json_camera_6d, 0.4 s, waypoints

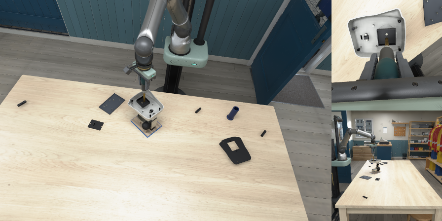R -107 -127 937, -9 57 82, -71 -62 35, 34. Base. Camera 1788, 9 -57 -82
{"arm": {"position": [-0.107, -0.127, 0.937], "rotation": [-0.703, 0.547, -0.455, -0.706, -0.617, 0.348], "gripper": 0.034}, "base": [0.000, 0.000, 0.000]}

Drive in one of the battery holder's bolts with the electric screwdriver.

{"arm": {"position": [-0.108, -0.125, 0.940], "rotation": [-0.711, 0.541, -0.448, -0.697, -0.624, 0.353], "gripper": 0.024}, "base": [0.000, 0.000, 0.000]}
